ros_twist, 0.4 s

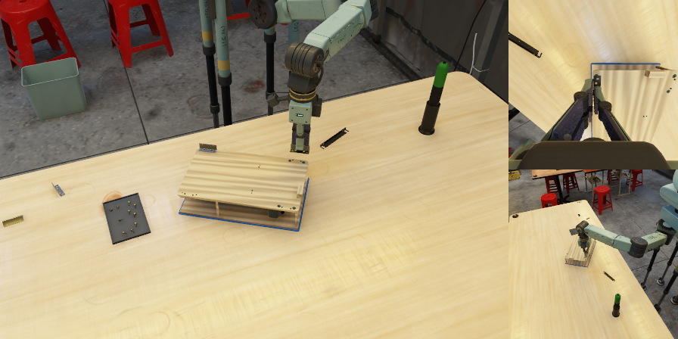R 777 -129 888, 0 0 -100, 85 -53 0, 0. Base. Camera 1669 -549 1713, -70 23 -68, 33 94 -3

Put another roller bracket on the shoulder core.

twist: {linear: {x: -0.008, y: -0.011, z: -0.039}, angular: {x: 0.00, y: 0.00, z: 0.00}}
gripper: {position: 0.000}
cmd_vel: {linear: {x: 0.000, y: 0.000}, angular: {z: 0.000}}
